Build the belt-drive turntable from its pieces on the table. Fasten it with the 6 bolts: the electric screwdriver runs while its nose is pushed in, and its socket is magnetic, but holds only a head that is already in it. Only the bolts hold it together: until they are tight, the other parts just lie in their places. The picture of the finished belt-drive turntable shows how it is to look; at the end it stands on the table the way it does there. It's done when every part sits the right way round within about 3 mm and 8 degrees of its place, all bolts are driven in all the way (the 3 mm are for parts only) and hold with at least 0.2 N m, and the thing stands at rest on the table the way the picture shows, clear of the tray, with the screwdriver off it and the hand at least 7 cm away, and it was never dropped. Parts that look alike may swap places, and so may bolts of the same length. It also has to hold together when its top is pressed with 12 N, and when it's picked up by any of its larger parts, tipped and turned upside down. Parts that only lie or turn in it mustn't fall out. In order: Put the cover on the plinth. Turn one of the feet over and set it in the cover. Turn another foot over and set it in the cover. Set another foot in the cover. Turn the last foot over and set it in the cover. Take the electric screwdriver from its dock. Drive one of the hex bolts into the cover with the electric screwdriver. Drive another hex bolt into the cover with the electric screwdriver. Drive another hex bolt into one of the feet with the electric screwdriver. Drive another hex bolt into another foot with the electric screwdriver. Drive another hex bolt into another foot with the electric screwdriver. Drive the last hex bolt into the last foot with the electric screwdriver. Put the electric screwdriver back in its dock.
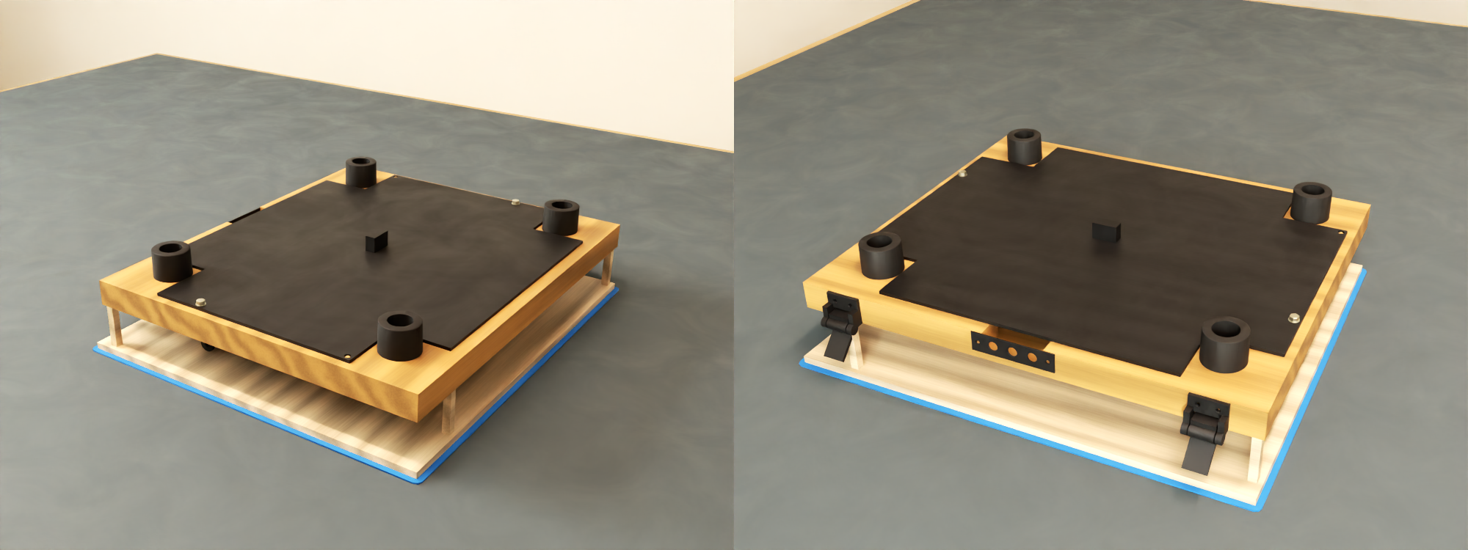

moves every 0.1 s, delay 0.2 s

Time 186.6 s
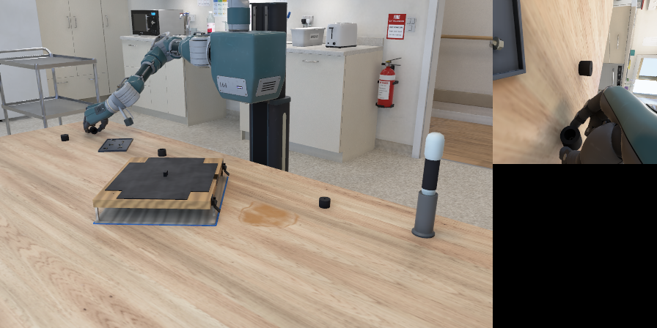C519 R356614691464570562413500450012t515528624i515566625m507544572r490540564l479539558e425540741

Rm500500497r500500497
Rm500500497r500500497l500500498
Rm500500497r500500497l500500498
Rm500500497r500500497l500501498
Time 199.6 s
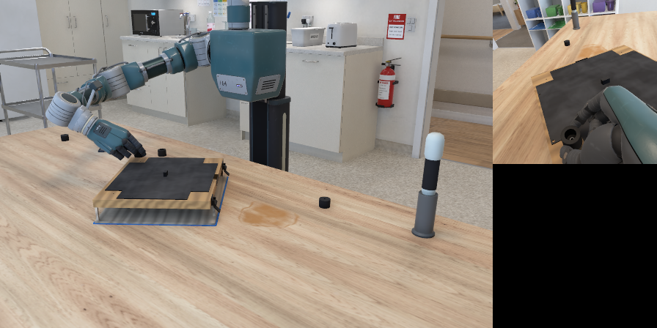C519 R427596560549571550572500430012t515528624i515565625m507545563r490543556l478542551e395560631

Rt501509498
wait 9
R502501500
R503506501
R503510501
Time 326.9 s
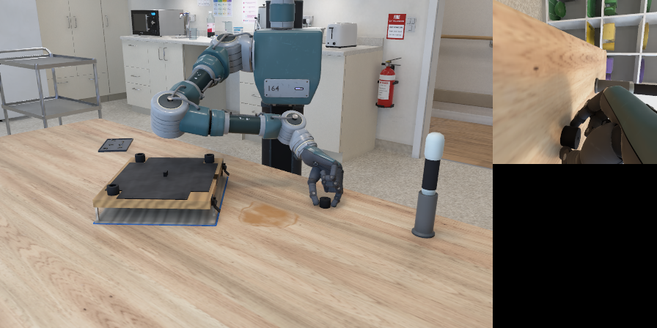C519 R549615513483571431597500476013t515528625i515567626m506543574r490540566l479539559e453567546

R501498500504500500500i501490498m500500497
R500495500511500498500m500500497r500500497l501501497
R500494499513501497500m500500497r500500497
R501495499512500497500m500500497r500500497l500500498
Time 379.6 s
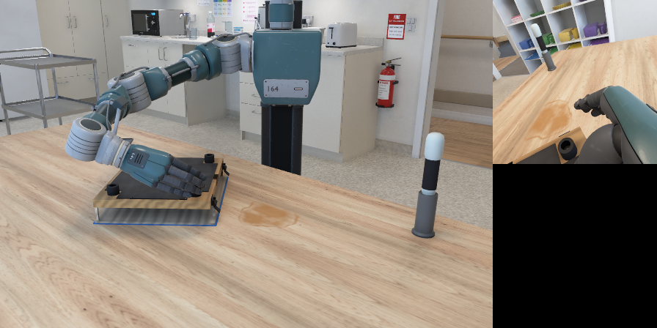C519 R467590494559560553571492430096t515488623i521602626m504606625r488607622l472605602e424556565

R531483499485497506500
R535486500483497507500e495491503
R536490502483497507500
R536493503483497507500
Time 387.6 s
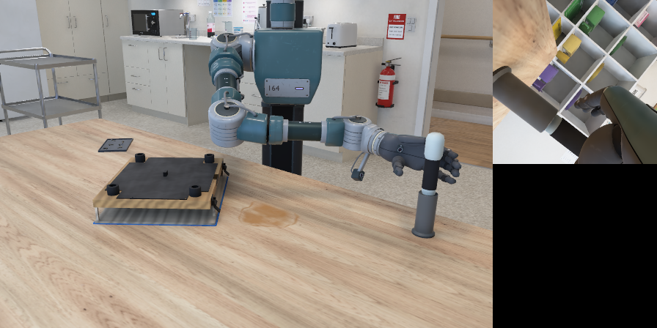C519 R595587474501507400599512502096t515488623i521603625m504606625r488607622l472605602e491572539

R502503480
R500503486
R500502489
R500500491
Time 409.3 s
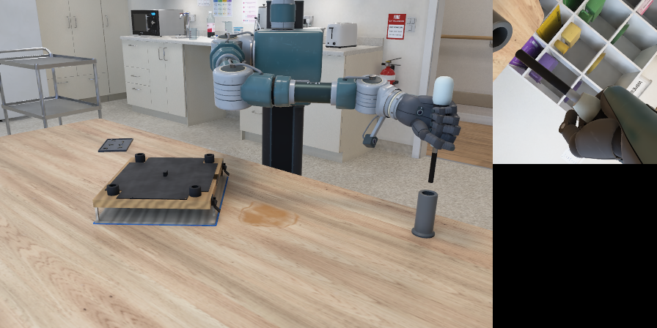C519 R596561460500510401599516502000t535564603i520537567m505536568r491533563l478532561e494547532

hold
hold
hold
hold
Rr500509491
hold
hold
hold
hold
hold
Rm500508492
Rr499509491
Ri500509491
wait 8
Rm499508493
hold
hold
Rl499509485
hold
hold
hold
hold
hold
Rm500508493
R499495501
R499489501
R499486501
R500488501l500509486
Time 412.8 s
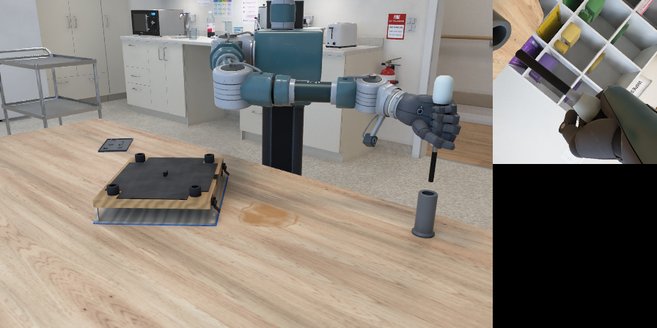C519 R596559460500510401599516502000t535564603i520537567m506536568r491533563l478531560e494546531

R500491501r499509492
hold
hold
hold
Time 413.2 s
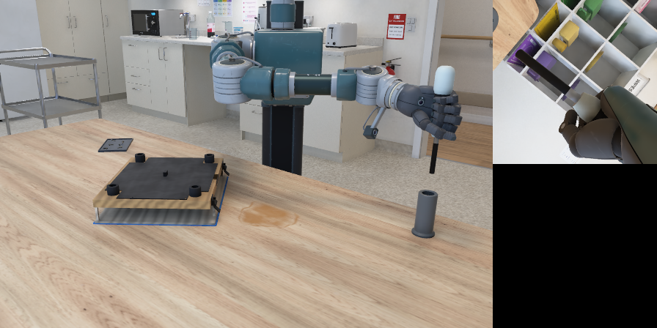C519 R596556460500510401599516502000t535564603i520537567m506536568r491533563l478531560e494543531

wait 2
Rl499509486
hold
Rr499509491 B498500496
B493500486
B487501472
Rm500508492 B481502458
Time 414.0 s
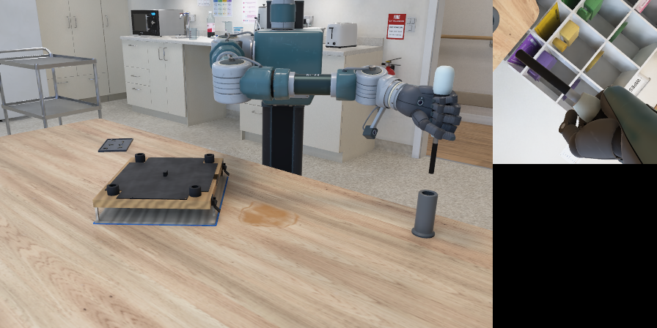C519 R594556460499510401599516500000t535564603i520537567m506536568r491533563l478531560e493543533

B476503447
B472503438
B469503431
B467504426
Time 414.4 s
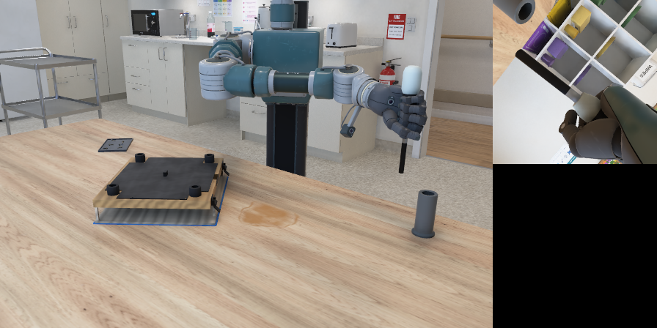C519 R567556463481510402597516483000t535564603i520537567m506536568r491533563l478531560e482543549

B466505424
Ri501509490 B466505424
Rm499508493 B467504426
B469504430
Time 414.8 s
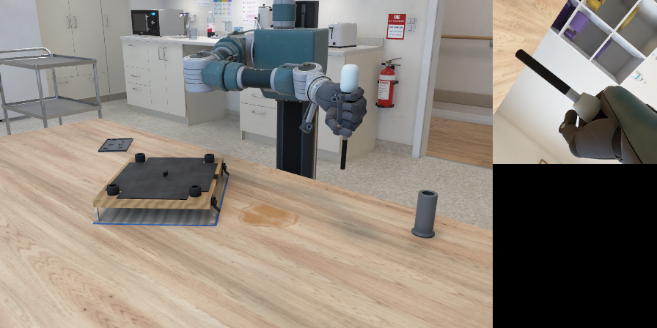C519 R535556473460510409591516462000t535564603i520537567m506536567r491533563l478531560e471543576

B472503437
B476503447
B481502458
B487501470
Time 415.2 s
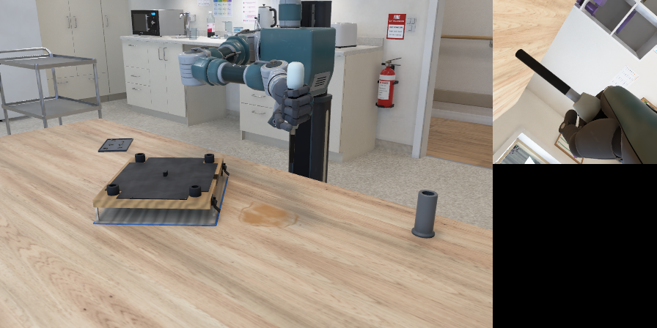C519 R511556486445510417583516446000t535564603i520537567m505536568r491533563l478531560e466543600

B493500484
hold
hold
Ri500509491
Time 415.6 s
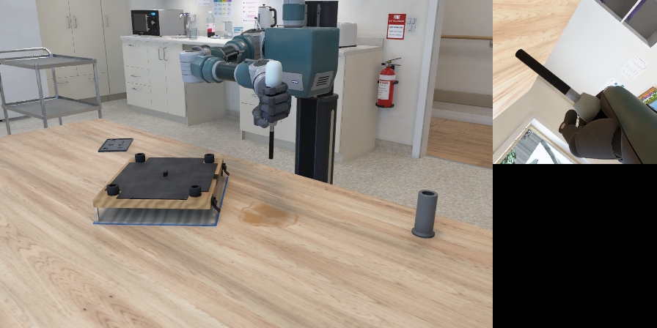C519 R505556490441510420581516443000t535564603i520537567m505536568r491533563l478531560e466544608

hold
R501498502
hold
hold
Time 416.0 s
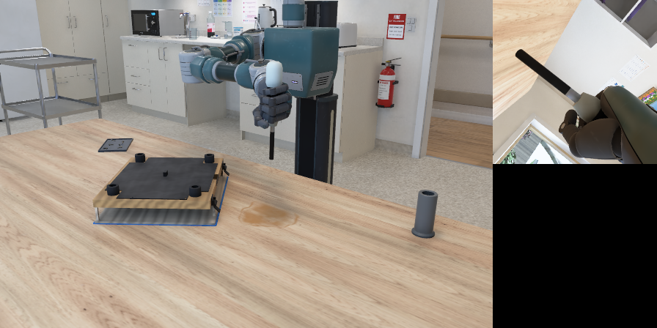C519 R506556490441510420581516443000t535564603i520537567m505536568r491533563l478531560e466543608

hold
hold
Rm500508493
hold
hold
hold
Rl500509486
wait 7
R497498502500499501500
R491496502498497504500
R482493503495495507500
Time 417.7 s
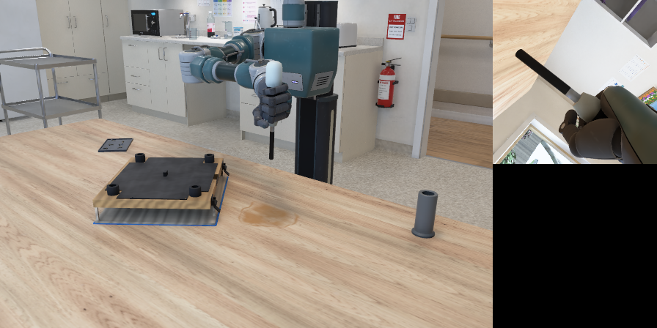C519 R505556490441510420581516443000t535564603i520537567m506536568r491533563l478531560e465543608

R475490505493494510500
R470488507492493512500l500509487
R471488508493491514500l499509487
R471490510494491515500
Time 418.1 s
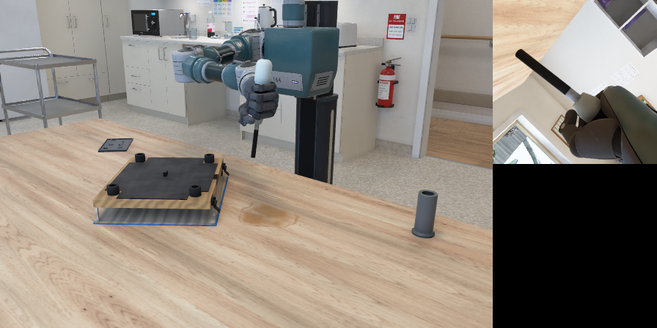C519 R496552491448494415582523448000t535564603i520537567m506536568r491533563l478531560e457544614

R471492513494491516500
R472496516495490516500
R474500518496490516500m499508493
R475502520497491516500
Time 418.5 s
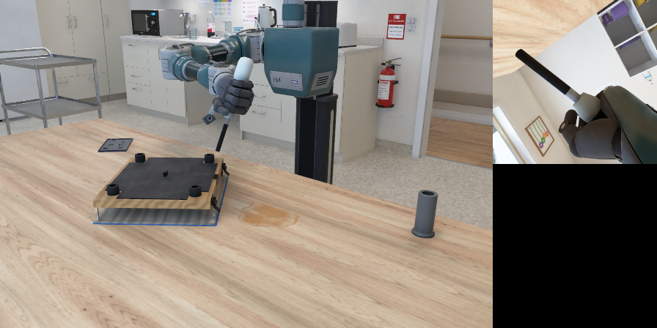C519 R483548498467474409581541458000t535564603i520537567m506536568r491533563l478531560e447543625

R476505521498491516500
R477507523499491516500
R477509526500491516500
R478510527501491516500
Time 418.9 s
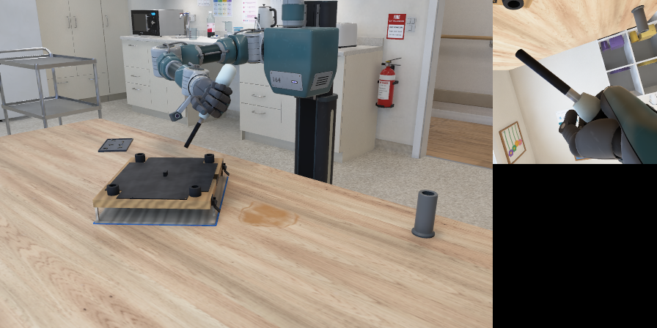C519 R473551508487465407574559467000t535564603i520538567m505536568r491533563l478531560e439542636

R479513528502491516500
R480517529503491517500i501509490m500508493r499509491
R479519533504491517500
R478520536505491516500
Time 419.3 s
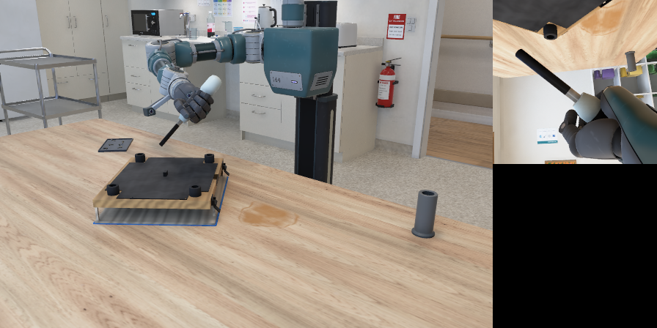C519 R465558521508467406561577478000t535564603i520538567m505536568r491533563l478531560e433540649

R479521537506491515500
R480522537506491515500
R480523538507491515500
R481524540508491515500
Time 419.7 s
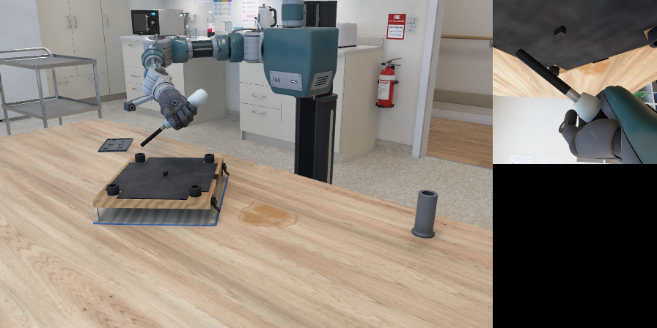C519 R457566535524477406546588490000t535564603i520538567m505536568r491533563l478531560e429536663

R482523542509492514500l500510487
R484522542510492513500
R483522541510493512500
R482521541510493512500i500509490
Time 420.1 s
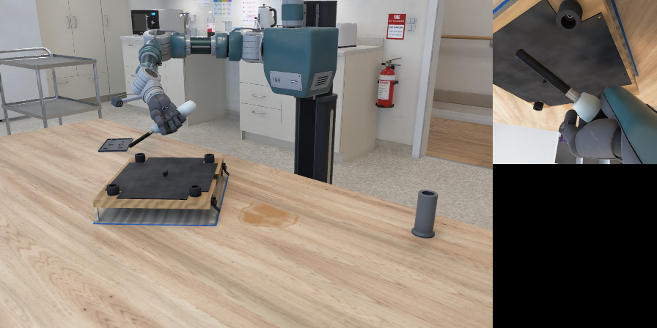C519 R450577553539494408527596506000t535564603i520538567m505536568r491533563l478531560e428532675

R482520542510493511500l500508487
R482518542511493510500
R483519542511494509500
R483518543511494509500e503492520
